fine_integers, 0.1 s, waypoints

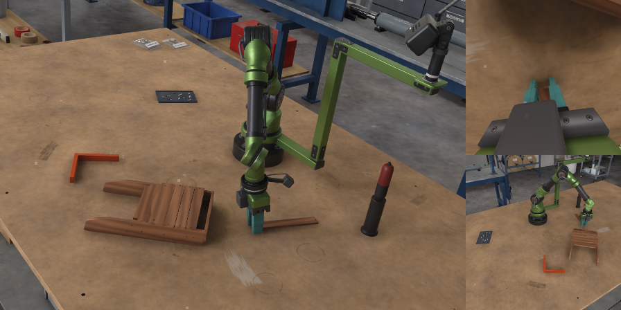R 271 296 775, -14 6 -99, -34 -94 0, 25. Camera 1159 1131 1696, -59 -63 -51, -77 62 11
27099,29588,77548,-30561,5347,2319,2496

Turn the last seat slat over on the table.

27081,29605,77461,-30544,5341,2336,3897
